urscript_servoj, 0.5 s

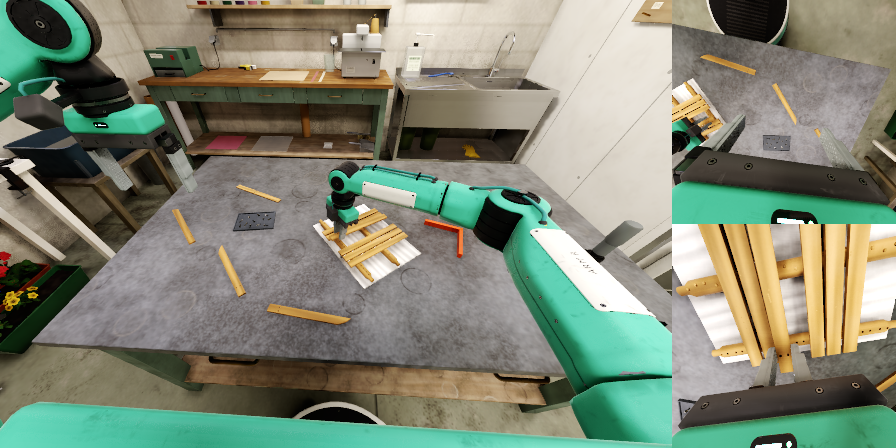R joints 83 11 -92 72 88 -82 -65, 654 20 61, -4 6 -100, -81 -58 0, 21. L joints 109 64 -75 115 112 -115 56, 453 336 376, 0 0 -100, 0 100 0, 110. Torso joints 560. Base. Camera 138 6 595, 72 4 -69, 5 -100 0
servoj([1.4429, 0.1934, -1.6067, 1.2564, 1.5294, -1.4357, -1.1294]) # right
rq_move(206) # right
servoj([1.8954, 1.1226, -1.3089, 2.0035, 1.9585, -1.9991, 0.9844]) # left
rq_move(0) # left
set_torso([0.560])
set_base([0.000, 0.000, 0.0000])

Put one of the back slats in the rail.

servoj([1.4369, 0.1929, -1.6095, 1.2525, 1.5254, -1.4331, -1.1342]) # right
rq_move(255) # right
set_base([0.000, 0.000, -0.0001])
